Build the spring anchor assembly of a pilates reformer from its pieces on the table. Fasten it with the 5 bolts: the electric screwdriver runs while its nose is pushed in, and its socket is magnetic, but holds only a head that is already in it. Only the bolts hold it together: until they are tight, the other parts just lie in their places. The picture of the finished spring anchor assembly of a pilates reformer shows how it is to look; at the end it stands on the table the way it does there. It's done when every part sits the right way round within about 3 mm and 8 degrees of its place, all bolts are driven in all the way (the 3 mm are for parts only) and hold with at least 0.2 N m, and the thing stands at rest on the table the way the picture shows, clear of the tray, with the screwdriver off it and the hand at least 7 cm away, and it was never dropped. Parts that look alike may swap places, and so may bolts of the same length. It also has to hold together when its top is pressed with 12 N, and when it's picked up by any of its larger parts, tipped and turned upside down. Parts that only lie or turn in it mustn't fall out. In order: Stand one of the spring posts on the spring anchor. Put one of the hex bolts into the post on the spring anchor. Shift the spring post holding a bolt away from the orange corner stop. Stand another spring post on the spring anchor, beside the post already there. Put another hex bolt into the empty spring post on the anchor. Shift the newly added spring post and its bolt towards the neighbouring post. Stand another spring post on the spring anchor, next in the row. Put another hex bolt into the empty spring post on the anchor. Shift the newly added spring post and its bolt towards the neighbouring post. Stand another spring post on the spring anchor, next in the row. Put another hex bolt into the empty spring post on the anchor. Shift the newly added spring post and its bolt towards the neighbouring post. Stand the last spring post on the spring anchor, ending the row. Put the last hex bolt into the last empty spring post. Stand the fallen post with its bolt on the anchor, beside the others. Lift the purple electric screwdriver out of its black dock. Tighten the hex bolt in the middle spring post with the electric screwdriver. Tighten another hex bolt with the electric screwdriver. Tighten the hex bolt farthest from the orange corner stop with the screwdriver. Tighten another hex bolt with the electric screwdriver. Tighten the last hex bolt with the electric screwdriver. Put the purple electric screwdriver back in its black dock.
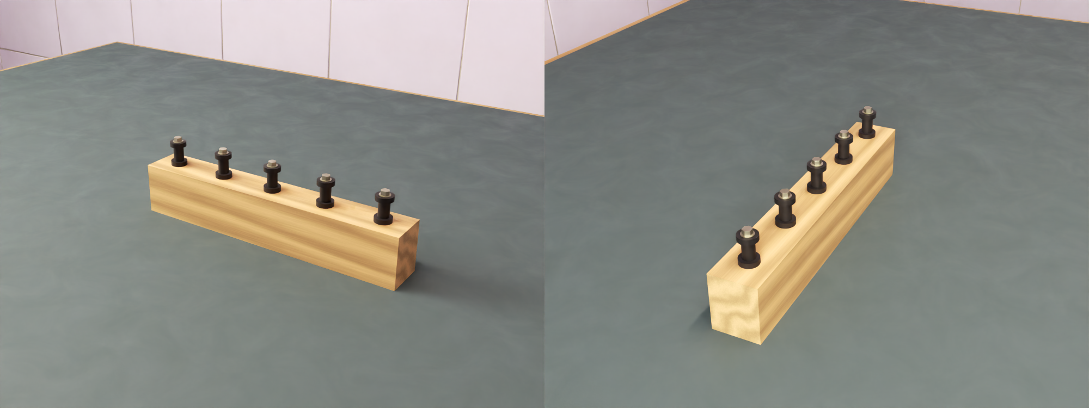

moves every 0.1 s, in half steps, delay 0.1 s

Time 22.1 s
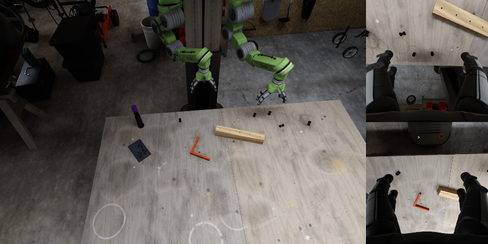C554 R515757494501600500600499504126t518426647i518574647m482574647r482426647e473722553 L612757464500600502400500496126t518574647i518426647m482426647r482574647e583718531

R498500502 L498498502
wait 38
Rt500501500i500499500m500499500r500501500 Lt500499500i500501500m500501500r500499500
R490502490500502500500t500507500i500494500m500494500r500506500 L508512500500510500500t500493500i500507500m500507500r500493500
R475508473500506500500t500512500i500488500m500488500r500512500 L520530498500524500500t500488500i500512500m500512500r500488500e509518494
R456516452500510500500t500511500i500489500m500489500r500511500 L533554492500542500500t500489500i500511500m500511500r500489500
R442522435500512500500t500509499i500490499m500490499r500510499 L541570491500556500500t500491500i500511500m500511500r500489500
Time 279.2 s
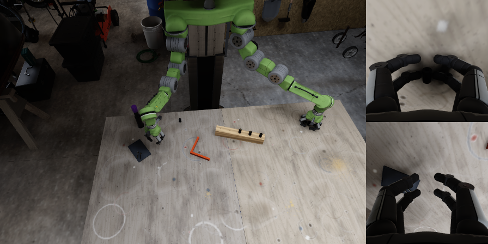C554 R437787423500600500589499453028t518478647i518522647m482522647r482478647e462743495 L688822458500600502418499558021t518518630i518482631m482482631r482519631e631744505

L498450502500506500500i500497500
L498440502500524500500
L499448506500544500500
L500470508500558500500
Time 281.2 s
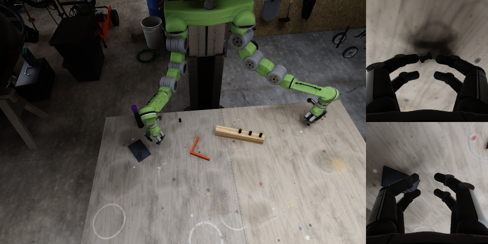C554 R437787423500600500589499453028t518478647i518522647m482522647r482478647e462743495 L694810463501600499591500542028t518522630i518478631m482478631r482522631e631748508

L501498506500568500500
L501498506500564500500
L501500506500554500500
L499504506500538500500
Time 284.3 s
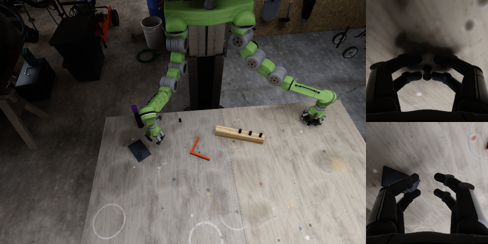C554 R437787423500600500589499453028t518478647i518522647m482522647r482478647e462743495 L696821464498600500582501443018t518518629i518484629m482483629r482516629e632751509

hold
hold
hold
hold
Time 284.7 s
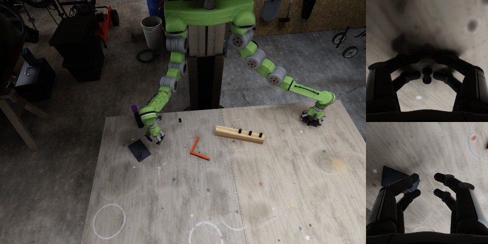C554 R437787423500600500589499453028t518478647i518522647m482522647r482478647e462743495 L696822464499600500582501442024t518520630i518480631m482480631r482520631e632752509

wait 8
Lt500495500i500505500m500505500r500495500
Lt500494500
Li500505500m500505500r500495500
Lt500497500i500505500m500505500r500495500
Lt500498500i500505500m500505500r500495500
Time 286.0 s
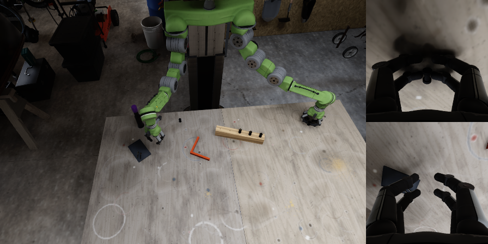C554 R437787423500600500589499453028t518478647i518522647m482522647r482478647e462743495 L696822464499600500582501442014t518515630i518485631m482485631r482515631e632752509

Lt500497500i500505500m500505500r500495500
Lt500497501i500506500m500501500r500499500
Lt500496500i500506499
Lt500496500i500506500m500500499r500500499
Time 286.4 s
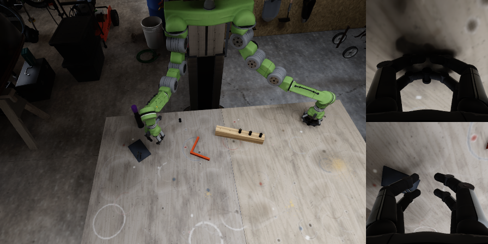C554 R437787423500600500589499453028t518478647i518522647m482522647r482478647e462743495 L696822464499600499582500442004t518511631i518491631m482488632r482512631e632752509

Lt500496500i500504500
Lt500496500
Lt500495500
Lt500499498i500504497m500504498r500497498
Li500504497
Lt500499498i500505498m500505499r500496499
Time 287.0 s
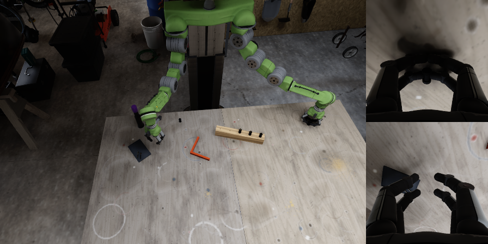C554 R437787423500600500589499453028t518478647i518522647m482522647r482478647e462743495 L696822464499600500582500442000t518507632i518494632m482488631r482513631e632752509

Li500505498m500504499r500496499
hold
Li500504498
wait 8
L498494500
L498486500
L498474502
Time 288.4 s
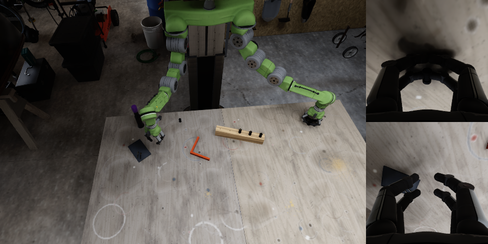C554 R437787423500600500589499453028t518478647i518522647m482522647r482478647e462743495 L696822464499600500582501443000t518508631i518496631m482489631r482512631e632752509

L498464502
L498454502
L498444500
L498432500
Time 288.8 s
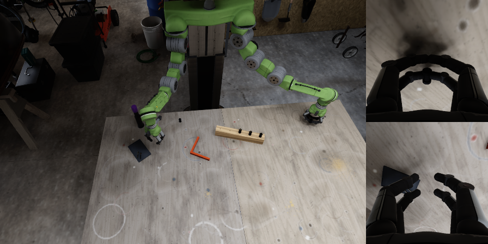C554 R437787423500600500589499453028t518478647i518522647m482522647r482478647e462743495 L696814464499600499582500443000t518508631i518496631m482489631r482512631e632751509

L498422500e505482495
L497416503
L497414503
L498418502
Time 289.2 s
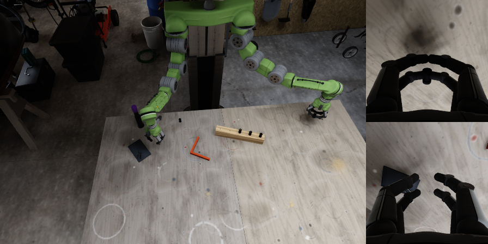C554 R437787423500600500589499453028t518478647i518522647m482522647r482478647e462743495 L696799464500600499582500443000t518508631i518496631m482489631r482512631e632748509

L498436502
L498456502
L499478504
hold
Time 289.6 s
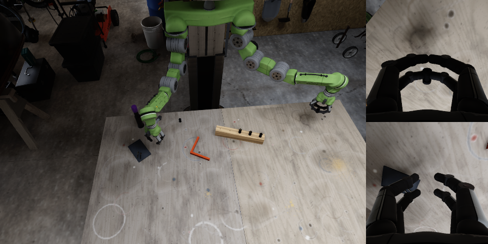C554 R437787423500600500589499453028t518478647i518522647m482522647r482478647e462743495 L696787464499600499582500443000t518508631i518496631m482489631r482512631e633742508

L498498502
hold
hold
B500499500
B500495500
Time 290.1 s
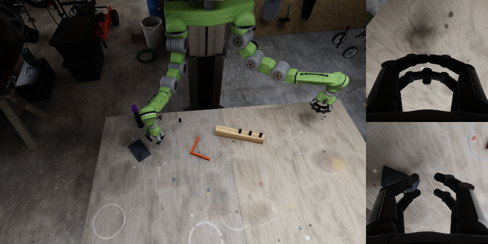C554 R437787423500600500589499453028t518478647i518522647m482522647r482478647e462743495 L696787464499600500582500443000t518508631i518496631m482489631r482512631e634741508

B499488500
B498479500
B498470500
B497462500
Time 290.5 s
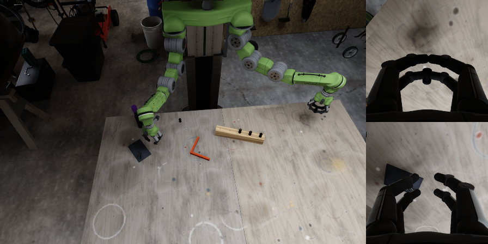C554 R432787423500600500589500454028t518478647i518522647m482522647r482478647e457743496 L691788464499600500582501443000t518508631i518496631m482489631r482512631e629741508

B497455499
B496449499
B496443499
B495438500
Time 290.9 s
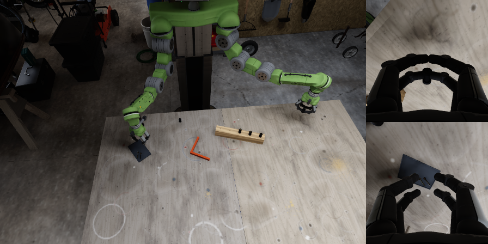C554 R412787425500600500588499453028t518478647i518522647m482522647r482478647e439743496 L671787465499600500582501442000t518508631i518496631m482489631r482512631e611741509

B496433500
B495430499
B495427499
B494425499
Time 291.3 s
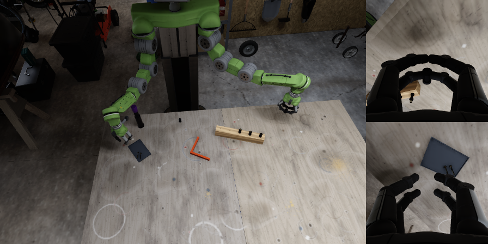C554 R384787426500600500588499453028t518478647i518522647m482522647r482478647e412743498 L643787466499600500582501442000t518508631i518496631m482489631r482512631e584741510

B495424500
B495425499
B495426499
B494428499
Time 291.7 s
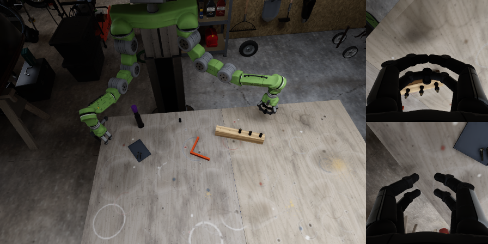C554 R353787428500600500588499453028t518478647i518522647m482522647r482478647e381743499 L612787467499600499582500442000t518508631i518496631m482489631r482512631e554741511

B495431500
B495435499
B496439499
B496445499
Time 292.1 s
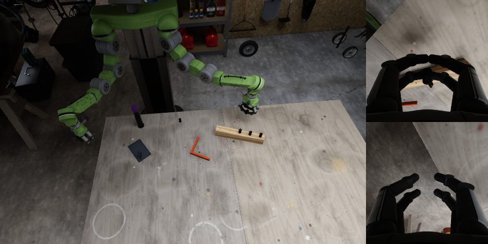C554 R324788429501600500588499453028t518478647i518522647m482522647r482478647e352743501 L583787468499600500581500442000t518508631i518496631m482489631r482512631e525741512

B497451500
B497458500
B497466500
B498474500
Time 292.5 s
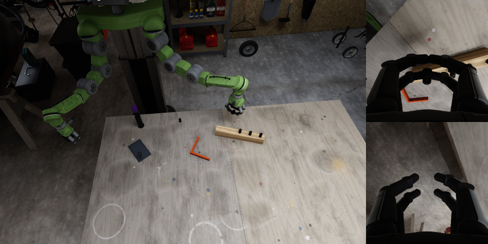C554 R304788430501600500588499453028t518478647i518522647m482522647r482478647e331743502 L564787469499600500581500442000t518508631i518496631m482489631r482512631e504741513

B499482500
B500490500
hold
hold
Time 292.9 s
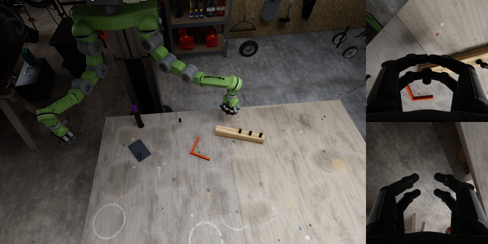C554 R298788431501600500588499453028t518478647i518522647m482522647r482478647e323743502 L557787469499600500581500442000t518508631i518496631m482489631r482512631e496741514

hold
hold
hold
hold
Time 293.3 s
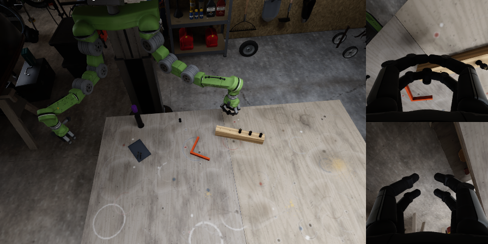C554 R299787430500600500588500453028t518478647i518522647m482522647r482478647e323743502 L558787469499600500581501442000t518508631i518496631m482489631r482512631e496741513

hold
hold
hold
hold
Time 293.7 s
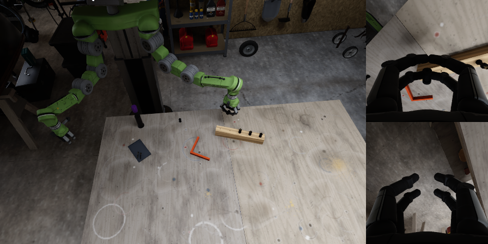C554 R299787430500600500588499453028t518478647i518522647m482522647r482478647e323743502 L558787469499600500581500442000t518508631i518496631m482489631r482512631e496741513

hold
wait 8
L496498501498498500500
L493498495497492503500
L490498490494484508500
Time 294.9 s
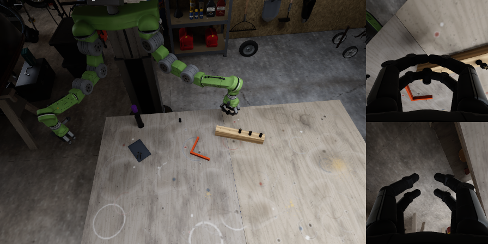C554 R299787430500600500588499453028t518478647i518522647m482522647r482478647e323743502 L558787469499600499582500443000t518508631i518496631m482489631r482512631e496741514

L484496483490478510500
L481496480487470513500
L476498475483464516500
L473500471480456519500
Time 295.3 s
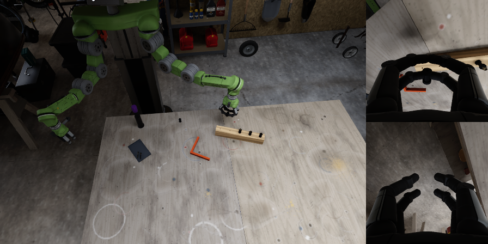C554 R299787430500600500588499453028t518478647i518522647m482522647r482478647e323743502 L554787465492599491591504458000t518508631i518496631m482489631r482512631e496740514

L472502467479450523500
L471502463478446528500
L469502462478444532500
L469502464479442535500
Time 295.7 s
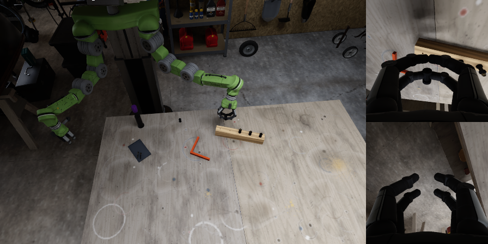C554 R299787431500600500588499453028t518478647i518522647m482522647r482478647e323743502 L549788457482594472598516492000t518508631i518496631m482489631r482512631e495740516

L472500465482442537500
L474502469482444539500
L475502471485446540500
L478502474485446542500
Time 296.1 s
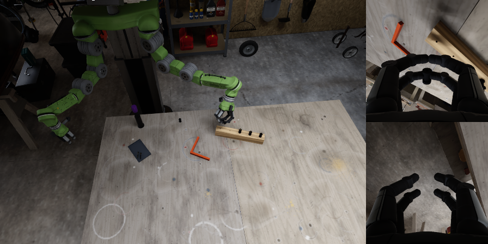C554 R299787430500600500588499453028t518478647i518522647m482522647r482478647e323743502 L543789450475584451587542527000t518508631i518496631m482489631r482512631e493742520

L483500477487448544500
L485502479488448546500
L489500480488450548500
L490502484491452549500
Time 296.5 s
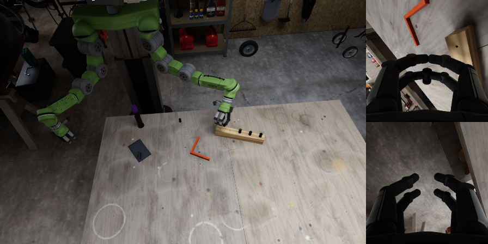C554 R299787430500600500588499453028t518478647i518522647m482522647r482478647e323743502 L538790444472570435554568550000t518508631i518496631m482489631r482512631e491746523

L495500487491454551500
L497502488490454554500
L500504490490454554500
L503502493490456554500
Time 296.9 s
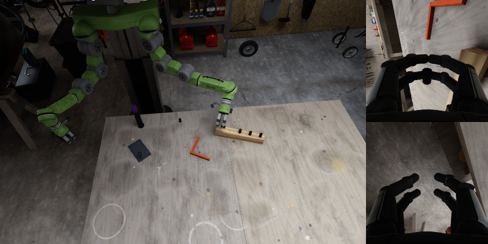C554 R299787430500600500588499453028t518478647i518522647m482522647r482478647e323743502 L537790440473555421507583556000t518508631i518496631m482489631r482512631e489749526

L505502497490458554500
L506504501488460556500
L509504504486462556500
L513502505485464559500
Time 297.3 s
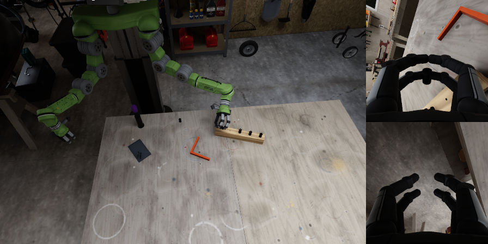C554 R299787430500600500588499453028t518478647i518522647m482522647r482478647e323743502 L538790439479540411459579545000t518508631i518496631m482489631r482512631e486753530

L516502507485466559500
L517504511483468559500
L518506514483468559500
L520506516483470559500
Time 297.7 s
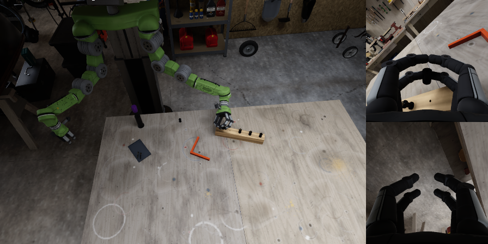C554 R299787430500600500588499453028t518478647i518522647m482522647r482478647e323743502 L541791439488522403421557523000t518508631i518496631m482489631r482512631e484756532

L521506520483470559500
L521508522481472560500
L521512522480474558500
L519516520482478547500e486524509
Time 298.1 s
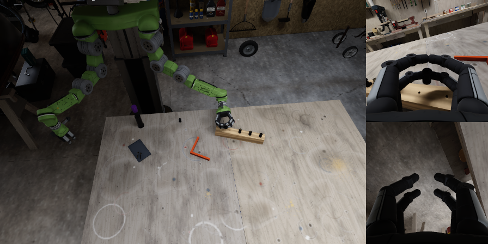C554 R299787431500600500588499453028t518478647i518522647m482522647r482478647e323743502 L546791443502508400402519499000t518508631i518496631m482489631r482512631e481759535

L512524516489484531500
L504522509493492516500
L501510504
hold
